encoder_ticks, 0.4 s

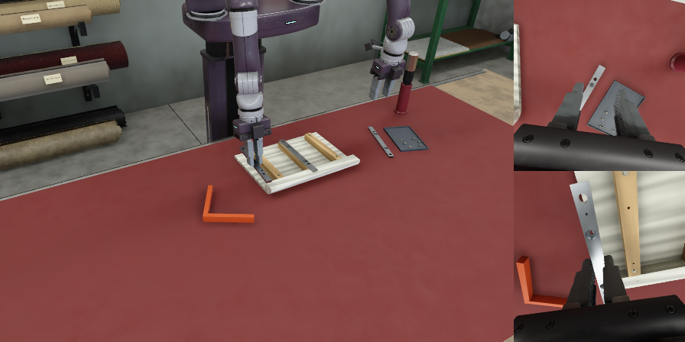R joints 7 49 40 78 23 1 -27, 480 -236 828, 21 -2 -98, 5 100 -1, 16. L joints 10 51 12 99 -3 26 -6, 423 256 904, -14 0 -99, -1 100 0, 44. Torso joints 807. Base. Camera 1416 -736 1543, -72 39 -58, 47 88 1
2122,2604,2502,2940,2313,2056,1738,16,2159,2629,2179,3177,2013,2345,1975,44,807,0,0,2048

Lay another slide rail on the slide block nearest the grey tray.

1955,2682,2328,3083,2425,2006,1772,0,2159,2628,2180,3177,2014,2344,1974,44,807,0,0,2048
